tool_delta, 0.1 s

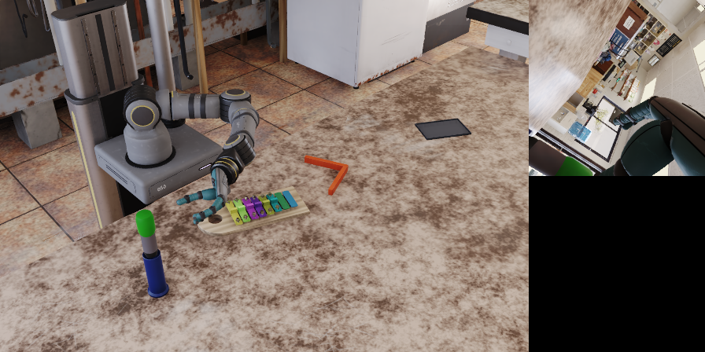R -182 768 967, -84 12 -53, 52 -13 -84, 74, tips 13 -4 104, 18 81 107, 3 85 105. Base. Camera 967, -2 58 82, 100 3 0

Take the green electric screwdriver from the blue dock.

R495495536500500500498t500500500i500502499m500497500
